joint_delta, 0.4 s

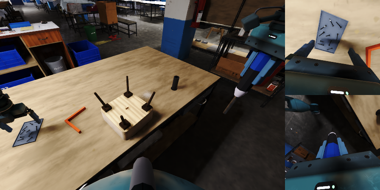R joints 114 63 -85 105 -72 112 -54, 399 -312 389, 0 0 -100, 99 17 0, 31. L joints 64 69 -80 58 -90 74 12, 447 589 70, 0 0 -100, 40 -92 0, 110. Torso joints 400. Base. Head 0 42. Camera 113 0 575, 74 0 -67, 0 -100 0

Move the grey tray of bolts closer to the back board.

R500499500498500501499469 L500499500500500500500500 B460553456 E499500
